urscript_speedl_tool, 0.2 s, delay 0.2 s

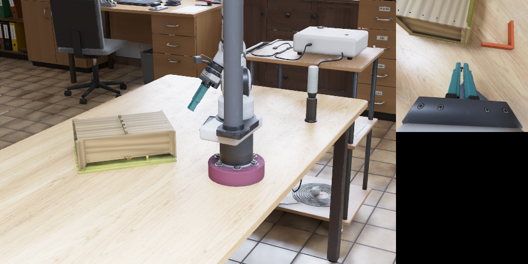R -37 655 1978, -55 82 -19, -34 -1 94, 6. Camera 1517, -1 35 93, 100 2 0

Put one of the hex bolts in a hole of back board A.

speedl(in_tool([0.134, -0.048, 0.056, 0.03, 0.58, -0.01]), a=5)
rq_move(255)
